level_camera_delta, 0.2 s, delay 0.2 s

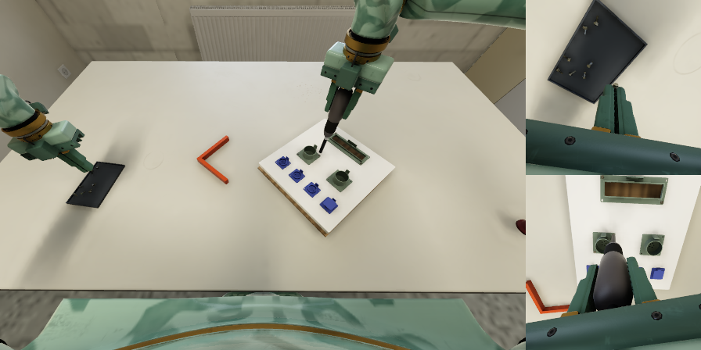R 175 295 365, 0 100 0, 82 0 -57, 34. L -474 420 288, 11 99 -7, 95 -9 29, 2. Base. Head 0 58. Camera 506, 0 85 53, 100 0 0

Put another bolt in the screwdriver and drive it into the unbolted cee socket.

R476467487500500500466 L587463488498561464498 B500500500
